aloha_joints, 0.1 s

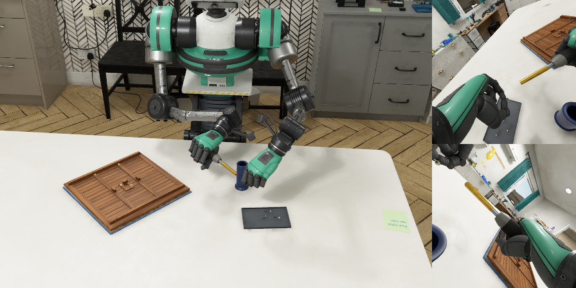R joints 37 0 -58 91 -46 -101 65, 529 -20 89, 36 -41 -84, 79 -34 51, 0, tips 36 65 102, 20 37 70, 5 35 71, -9 30 69, -21 28 68. L joints 55 21 -22 67 60 -80 -26, 630 160 108, -14 -15 -98, -74 68 0, 0, tips 18 -39 106, 19 -52 108, 6 -45 63, -10 -43 57, -21 -41 52. Torso joints 232. Base. Camera 1855 156 1027, -84 -7 -53, -9 100 0
[0.968, 0.374, -0.388, 1.171, 1.044, -1.391, -0.450, 0.00, 0.018, -0.039, 0.106, 0.019, -0.052, 0.108, 0.006, -0.045, 0.063, -0.010, -0.043, 0.057, -0.021, -0.041, 0.052, 0.638, -0.003, -1.005, 1.581, -0.802, -1.771, 1.138, 0.00, 0.036, 0.065, 0.102, 0.020, 0.037, 0.070, 0.005, 0.035, 0.071, -0.009, 0.030, 0.069, -0.021, 0.028, 0.068, 0.232, 0.000, 0.000, 0.000]

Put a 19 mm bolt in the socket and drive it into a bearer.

[0.971, 0.372, -0.385, 1.177, 1.052, -1.408, -0.435, 0.00, 0.018, -0.043, 0.104, 0.019, -0.049, 0.105, 0.006, -0.045, 0.064, -0.011, -0.042, 0.057, -0.021, -0.041, 0.052, 0.624, -0.011, -1.072, 1.520, -0.893, -1.730, 1.256, 0.00, 0.034, 0.072, 0.098, 0.019, 0.045, 0.053, 0.005, 0.044, 0.053, -0.011, 0.041, 0.046, -0.024, 0.040, 0.044, 0.232, 0.000, 0.000, 0.000]
